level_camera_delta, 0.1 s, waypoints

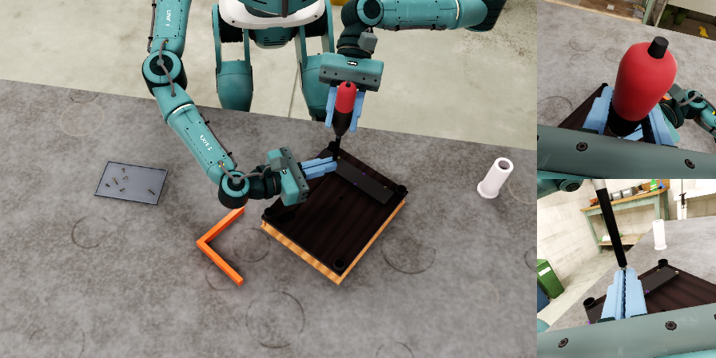R 130 935 636, 93 10 36, 36 0 -93, 2. L 136 785 625, -19 50 -85, -98 0 22, 34. Base. Camera 1830, 0 84 54, 100 0 0

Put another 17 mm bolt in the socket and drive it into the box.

R500500500499499501498 L500502500500500500476 B500500500
